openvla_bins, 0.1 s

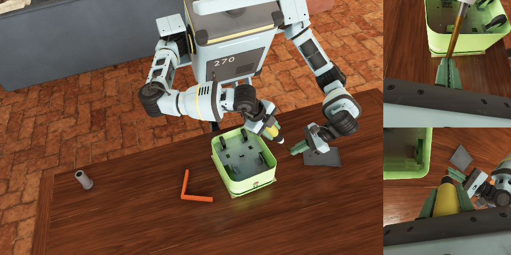R 286 14 1008, 60 49 64, 57 -82 8, 36. L 397 92 1112, -65 51 56, -5 -77 64, 2. Base. Camera 1862, -13 -63 -77

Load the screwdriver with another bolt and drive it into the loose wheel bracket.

128 128 128 128 128 128 59 127 128 128 128 128 128 0 128 128 128
